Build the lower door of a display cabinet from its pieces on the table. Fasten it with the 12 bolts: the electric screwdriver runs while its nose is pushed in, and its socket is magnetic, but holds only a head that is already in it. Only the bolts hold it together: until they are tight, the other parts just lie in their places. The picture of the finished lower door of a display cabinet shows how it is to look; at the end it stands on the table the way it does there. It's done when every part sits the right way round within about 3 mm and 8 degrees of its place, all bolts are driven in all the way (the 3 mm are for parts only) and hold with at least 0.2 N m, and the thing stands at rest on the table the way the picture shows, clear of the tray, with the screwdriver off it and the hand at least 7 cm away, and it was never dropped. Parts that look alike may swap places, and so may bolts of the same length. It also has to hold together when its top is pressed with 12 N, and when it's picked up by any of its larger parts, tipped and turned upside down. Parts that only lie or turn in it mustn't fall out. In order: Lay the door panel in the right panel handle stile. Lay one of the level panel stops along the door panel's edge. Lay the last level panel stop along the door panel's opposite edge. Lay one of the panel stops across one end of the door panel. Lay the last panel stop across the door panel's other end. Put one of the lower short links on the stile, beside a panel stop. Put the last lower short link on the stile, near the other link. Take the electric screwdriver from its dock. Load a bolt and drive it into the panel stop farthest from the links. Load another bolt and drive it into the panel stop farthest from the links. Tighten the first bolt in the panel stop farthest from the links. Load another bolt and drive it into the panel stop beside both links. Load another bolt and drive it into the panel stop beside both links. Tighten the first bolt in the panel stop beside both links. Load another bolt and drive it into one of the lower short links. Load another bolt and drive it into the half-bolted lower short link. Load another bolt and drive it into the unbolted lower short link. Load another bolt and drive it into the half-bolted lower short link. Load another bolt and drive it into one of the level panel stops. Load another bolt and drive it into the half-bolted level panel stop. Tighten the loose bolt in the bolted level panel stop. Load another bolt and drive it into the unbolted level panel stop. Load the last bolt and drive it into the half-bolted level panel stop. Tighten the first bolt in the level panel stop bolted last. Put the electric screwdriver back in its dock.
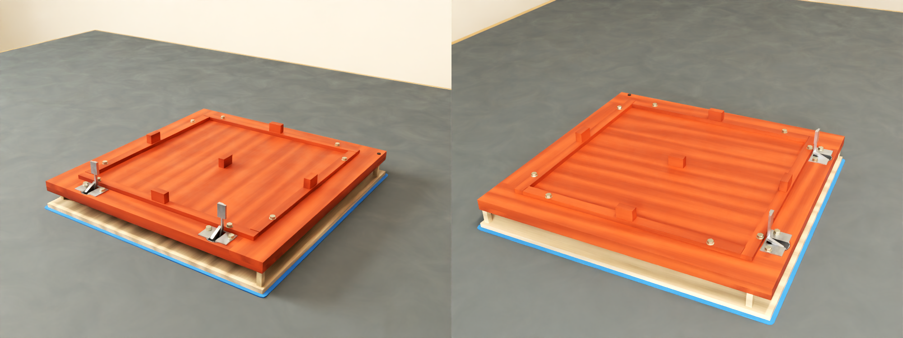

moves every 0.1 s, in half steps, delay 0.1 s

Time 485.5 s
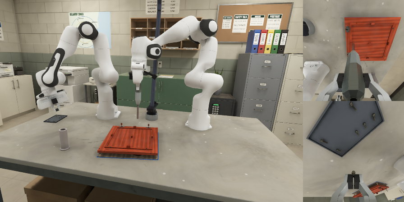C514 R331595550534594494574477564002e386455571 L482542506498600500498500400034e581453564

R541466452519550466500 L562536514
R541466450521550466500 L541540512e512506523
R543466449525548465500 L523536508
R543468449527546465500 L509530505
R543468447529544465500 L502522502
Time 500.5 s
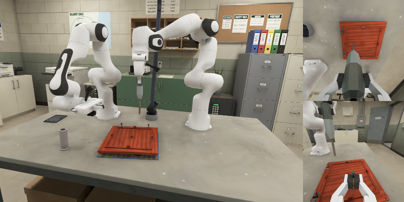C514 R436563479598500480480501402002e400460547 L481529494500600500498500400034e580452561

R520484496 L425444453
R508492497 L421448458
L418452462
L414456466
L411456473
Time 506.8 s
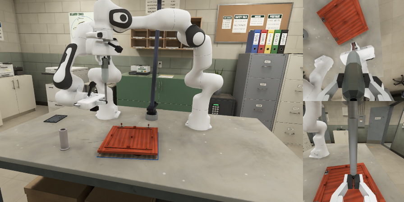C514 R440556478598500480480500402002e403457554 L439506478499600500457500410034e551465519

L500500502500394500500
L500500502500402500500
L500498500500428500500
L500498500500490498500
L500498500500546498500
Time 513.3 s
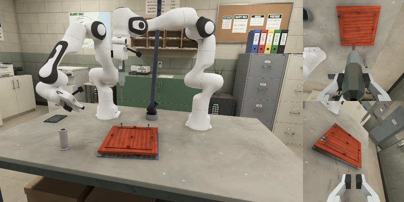C514 R401569490592536482510435425009e396456560 L461513491499600500498500400034e569453543

R420530548458472538500 L572548541e540500582
R423530552460470538500 L572552541
R425530554460468538500 L570554541
R427532556462466538500 L568556539
R428532559464464538500 L566560538
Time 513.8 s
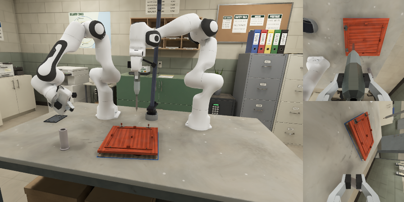C514 R380577503579559484551422463009e394454566 L480527502499600500498500400034e581453564

R430530561466460538500 L564562538
R432530563468458537500 L558562532
R432532563470458537500 L549560527
R434532565473456535500 L536554521
R436530567475452535500 L521544512
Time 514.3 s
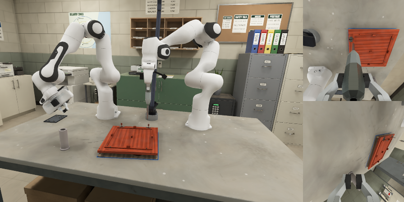C514 R361585519561578487579440512009e393454570 L496544511499600500498500400034e591456576

R439530570477452534500 L509530507
R441530572479450536500 L502518504
R445532574483448534500 L500508502
R445534574485448534500
R447536576487448533500
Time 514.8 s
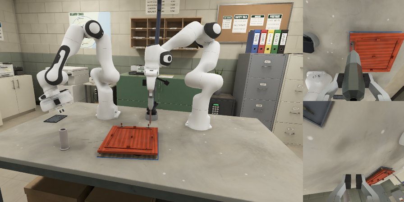C514 R345593538540591492576472559009e392454574 L499552513499600500498500400034e591456575

R451536577491446533500
R456536579495444531500
R458534579497444530500
R463532574499448528500
R471530569501454526500
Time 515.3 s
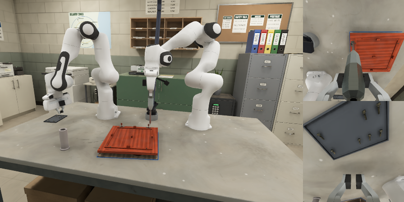C514 R332602558515599497541496591009e386456571 L499552513499600500498500400034e591456575

R477526555502464520500
R488520537503476514500
R494512521503488508500
hold
hold
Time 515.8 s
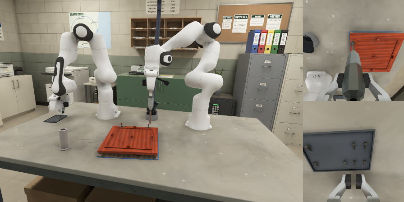C514 R327607570500600500513500599009e378459568 L499552513499600500498500400034e591456575

hold
hold
hold
hold
hold
hold
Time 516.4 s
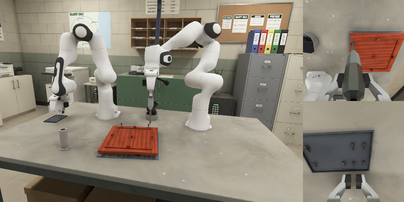C514 R327608571500600500513500599009e377459568 L499552513499600500498500400034e591456575

hold
hold
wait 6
L502502500
L502506500
L502514502
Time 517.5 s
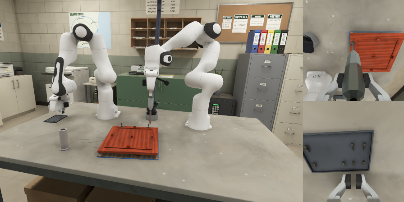C514 R327608571500600500513500599009e377459568 L499552513499600500498500400034e591456575

L502518502
L504520502
L502516502
L500512502
L500508500
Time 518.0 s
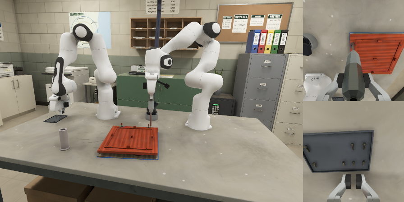C514 R327608571500600500513500599009e377459568 L499557513499600500498500400034e589455574

L500504500
L500502500
hold
hold
hold
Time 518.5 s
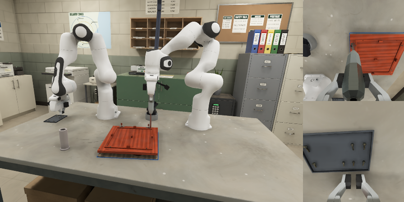C514 R327608571500600500513500599009e377459568 L499559513499600500498500400034e588455573

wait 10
L500500500
L500502498
L500504498
L500504500
L500506500
L502510500
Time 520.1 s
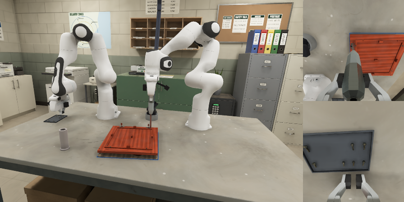C514 R327608571500600500513500599009e377459568 L499559513500600500498500400034e588455572

L502510500
L500510500
hold
hold
hold
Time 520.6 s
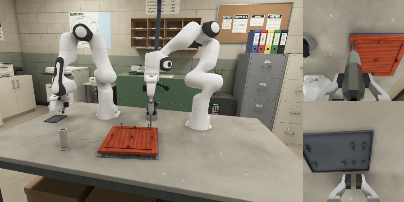C514 R327608571500600500513500599009e377459568 L499560513500600500498500400034e587455572

hold
hold
hold
hold
hold
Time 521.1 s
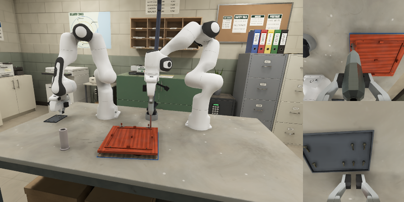C514 R327608571500600500513500599009e377459568 L499560513500600500498500400034e587455571

hold
hold
hold
hold
hold
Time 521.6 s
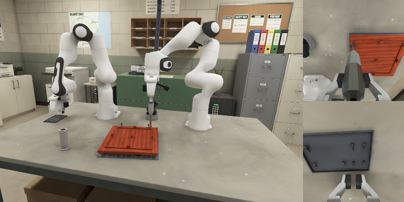C514 R327608571500600500513500599009e377459568 L499560513500600500498500400034e587455571

hold
hold
hold
hold
hold
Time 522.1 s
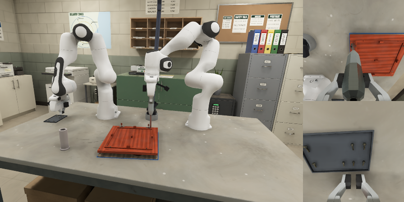C514 R327608571500600500513500599009e377459568 L499560513500600500498500400034e587455571

hold
hold
hold
hold
hold
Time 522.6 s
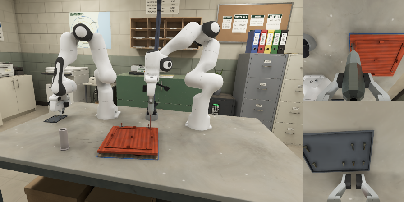C514 R327608571500600500513500599009e377459568 L499561513500600500498500400034e587455571

hold
hold
hold
hold
hold
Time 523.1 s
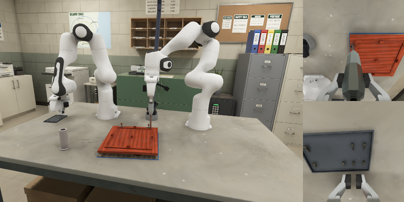C514 R327608571500600500513500599009e377459568 L499561513500600500498500400034e587455571

hold
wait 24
R500502498
R499506494 L500508500
R499510486e490508483 L500510500
R498516478500502500500
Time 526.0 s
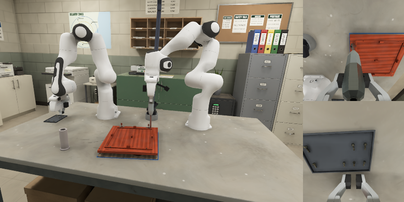C514 R327608570500600500513500599009e377460567 L499561513500600500498500400034e587454571

R497520474 L502506500
R498522482500502500500
R499520488
R499516494 L502508502
R502512498
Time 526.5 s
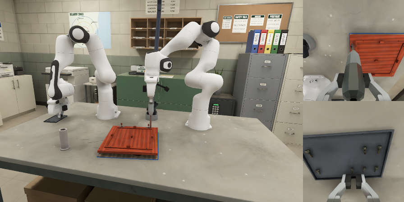C514 R327613565500600500515500599009e371463563 L499561513500600500498500400034e587454571

R500508500 L500506500
R500506500e491504507 L500506500
hold
hold
L500508500
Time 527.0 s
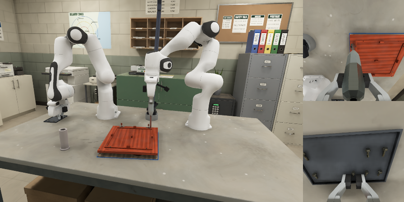C514 R327615565500600500515500599009e368465563 L499561513500600500498500400034e587454571

hold
hold
hold
L502508500
hold
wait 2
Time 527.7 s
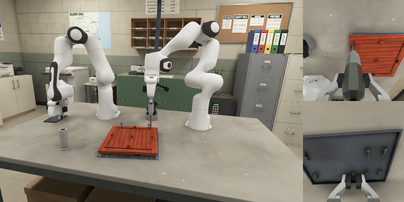C514 R327615565500600500515500599009e368465563 L499561513500600500498500400034e587454571

hold
hold
hold
hold
hold
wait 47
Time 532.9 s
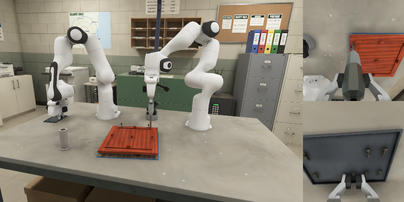C514 R327615565500600500515500599009e369465563 L499561513500600500498500400034e587454571

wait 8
R500500500500500500491 L502506502
L502500502
R500496500 L502492500
R500492500 L500480500
R500484496500504498500 L500468498
R503476490500508496500 L498452496
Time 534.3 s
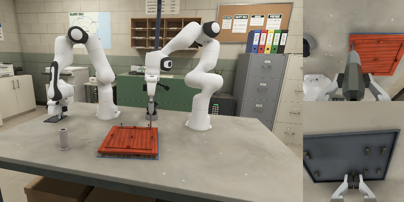C514 R327614565500600500515500599002e370464563 L499559513499600500498500400034e588455572

R510466477499516492500 L493446489
R518462462501528486500 L482440478e494502505
R527460445500540480500 L470436463
R535462432502548476500 L459432450
R543462425503552472500 L450430443
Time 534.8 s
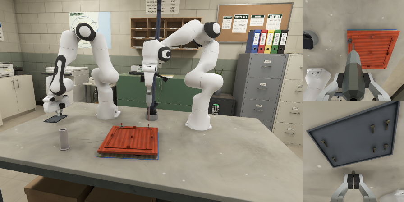C514 R331605555512599498540497592002e382458564 L495544507500600500498500400034e589455574

R547464425505554469500 L442432441
R551464425507556469500 L434434444
R555466424511554469500 L430438447
R557468424513552467500 L427440451
R559472428515552466500 L423442453
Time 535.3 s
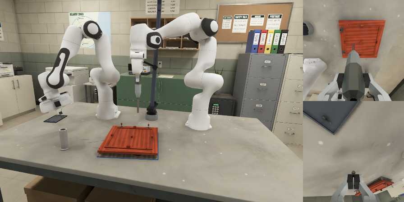C514 R345596535536593494576474560002e390455570 L478527492500600500498500400034e578452559

R561472430517550466500 L419446456
R565474429521550466500 L416450460
R565476431523548466500 L414452464
R568476435524546463500 L408456469
R570476437526544463500 L411462475
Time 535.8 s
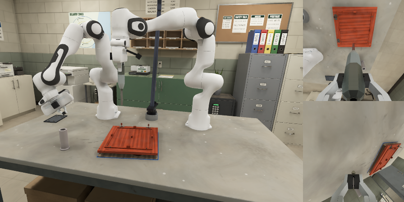C514 R361589518558581490581443514002e392454567 L456513481500600500498500400034e566454536

R572476437530542463500 L420468482
R572476439533540465500 L435474490
R574476440535540464500 L453484497
R575478444536538462500 L474492499
R577478448536534462500
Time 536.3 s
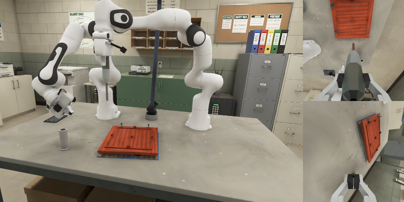C514 R381583502577562486555424465002e394456562 L439507478500600500498500400034e552464520

R577476450538532462500
R579476450540530462500
R582476454542526462500
R582474456544524461500
R584474457544522461500
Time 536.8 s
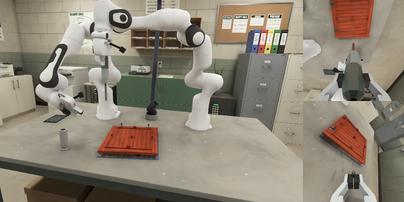C514 R402576490590540484516434426002e395457555 L439507478500600500498500400034e551464519

R583474462546520461500
R585472467546516459500
R585470469546514459500
R584468474545512463500
R578466478543508466500
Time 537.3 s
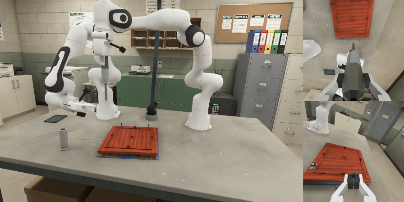C514 R425569481597514482486473405002e398459549 L439507478500600500498500400034e551464520

R569468483533506473500
R555472486522504480500
R537478490513502489500
R520484494
R510492497500502498500
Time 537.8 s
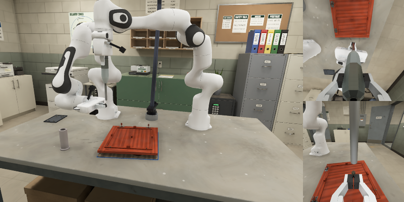C514 R439561478598501481481500402002e402459549 L439507478500600500498500400034e551464519

hold
hold
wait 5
R500498500
hold
hold
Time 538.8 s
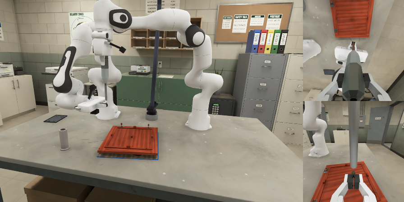C514 R440560478598500480480500402002e402459550 L439507478499600500498500400034e551464520

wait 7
R500500500500500500509
R500494500
R500486500
R500484500
R500488500500500500509
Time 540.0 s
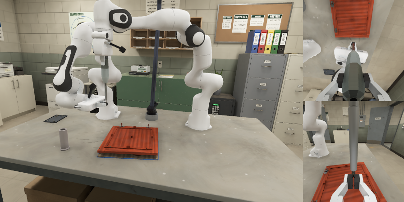C514 R440559478598500480480500402002e403458551 L439507478499600500498500400034e551464519

R502490500
R502492500
R500494500
hold
R500494500 L498500500
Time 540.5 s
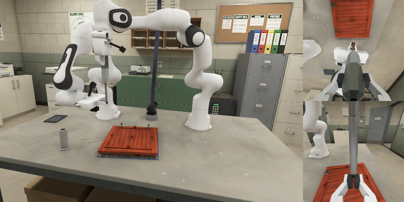C514 R440557478598500480480500402003e403457553 L439506478500600500498500400034e551464519

hold
R500496500500500500509
hold
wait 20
L500502500500520500500
L500502500500546500500
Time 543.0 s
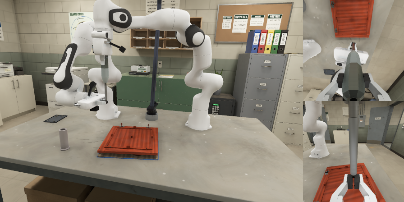C514 R440556478598500480480500402003e403457554 L439506478500600500498500400034e551465519

L500502500500566500500
L500502500500576500500
L500500500500530502500
L500498500500458502500
L500498500500410502500
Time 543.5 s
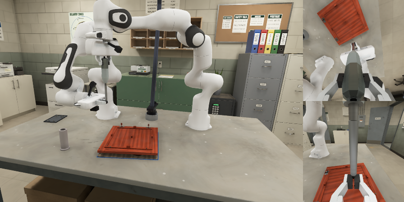C514 R440556478598500480480500402003e403457554 L439507478500600500453500412034e551465518

L500500500500396500500
L500498500500400500500
L500498498500410500500
L500498500500462500500
L500500500500528500500
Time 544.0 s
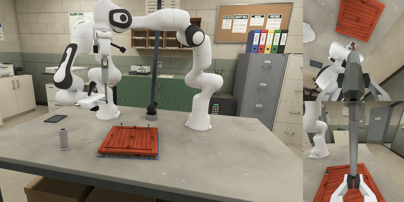C514 R440556478598500480480500402003e403457554 L439507478500600500538500408034e551464521

L500500500500564500500
L500500500500566500500
L500498500500546500500
hold
L500500500500502500500
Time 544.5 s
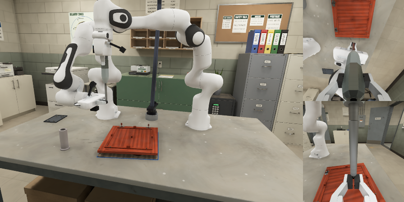C514 R440556478598500480480500402003e403457554 L439507478500600500499500400034e551464520

hold
hold
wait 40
R500500500500500500515
R500500500500500500508
hold
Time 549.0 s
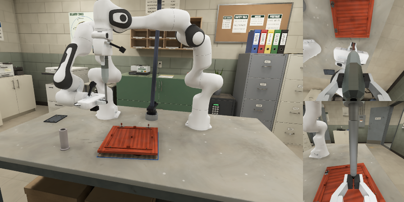C514 R440556478598500480480500402005e403457554 L439507478500600500498500400034e551464520

hold
hold
R500500500500500500497
hold
R500500500500500500495
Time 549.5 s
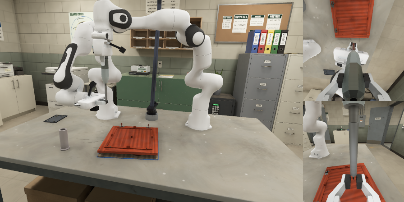C514 R440556478598500480480500402010e403457554 L439507478500600500498500400034e551464520

R498500500500500500514 L500496500
R492502501
R480506504496500502500
R465510508492498505486 L500496500
R449516511483498512488 L504492504
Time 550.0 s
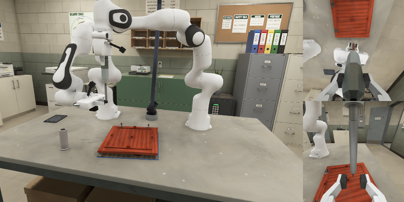C514 R438557478598501480480499402024e402457554 L439507478500600500498500400034e551464520

R431522513474498521500 L513492509
R417526516465496530500 L526494518
R410528521457492534500 L545500530
R408530527453490537500 L560512542
R409528531452488539500 L571524549
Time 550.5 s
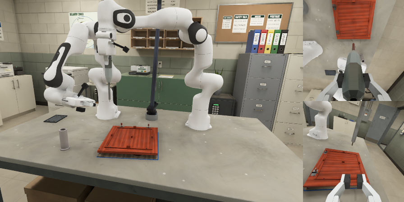C514 R419563482597515481486469406012e398457555 L444506482500600500498500400034e556460525

R411528535454484539500 L578538553
R411530537454482541500 L579544550
R412532541456480541500 L577550551
R412530545458476538500 L575554549
R412530547458474538500 L573558547
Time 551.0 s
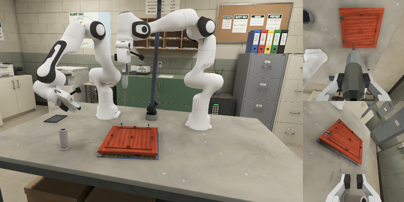C514 R395570491590540482516432429012e395456560 L464517495499600500498500400034e572452548

R414530549460472538500 L571560545e540504576
R417528551462470538500 L569564543
R419528554464466538500 L565568544
R421530556464464538500 L560570540
R422532560466462538500 L552568535
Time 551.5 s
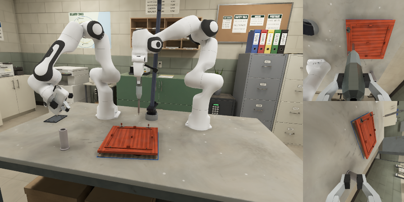C514 R373578505577562485556423468012e393455564 L482535507499600500498500400034e583453567

R422532562468460537500 L539560526
R424532566472458537500 L526550518
R426532568474456537500 L513536509
R431530569475454535500 L504522504
R433532569477454534500 L500510502
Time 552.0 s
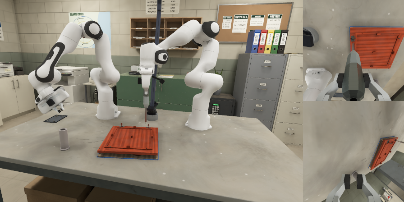C514 R352586521558581489581444516012e391455568 L492550513499600500498500400034e587455571

R435534571479452534500
R437534575483450534500
R439532576485448534500
R441534578487448533500
R444536580491448533500
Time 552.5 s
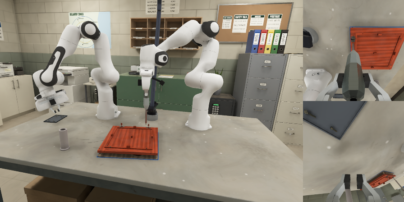C514 R335594540536593493575476561012e387455569 L492552514500600500498500400034e586454571

R448536582493446531500
R452536583495446531500
R456534583499448530500
R463532574501454526500
R472526559502464522500
